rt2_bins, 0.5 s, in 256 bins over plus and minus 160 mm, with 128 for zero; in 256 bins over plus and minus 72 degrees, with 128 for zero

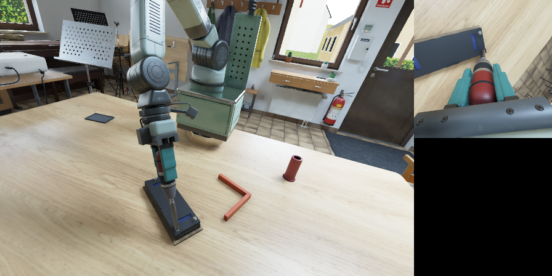R 502 71 159, 26 38 -89, 50 73 46, 35. Camera 804 249 458, -84 -25 -49, -35 93 12

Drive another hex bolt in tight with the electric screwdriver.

0 127 126 143 128 128 128 188
